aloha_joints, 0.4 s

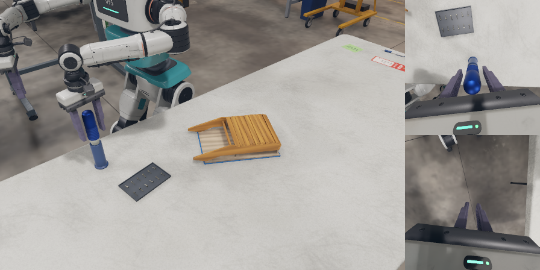R joints 82 18 -77 71 -101 98 -99, 552 -99 131, 0 0 -100, 51 86 0, 22. L joints 100 52 -101 83 -84 88 -60, 520 338 151, -1 1 -100, 100 -1 -1, 62. Torso joints 323. Base. Camera 903 1154 809, -58 -51 -63, -66 75 0
[1.745, 0.903, -1.762, 1.453, -1.461, 1.543, -1.039, 0.48, 1.438, 0.314, -1.338, 1.234, -1.757, 1.702, -1.720, 0.17, 0.323, 0.000, 0.000, 0.000]

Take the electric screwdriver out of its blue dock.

[1.733, 0.902, -1.764, 1.451, -1.466, 1.530, -1.039, 0.40, 1.438, 0.314, -1.338, 1.234, -1.758, 1.702, -1.720, 0.17, 0.323, 0.000, 0.000, 0.000]
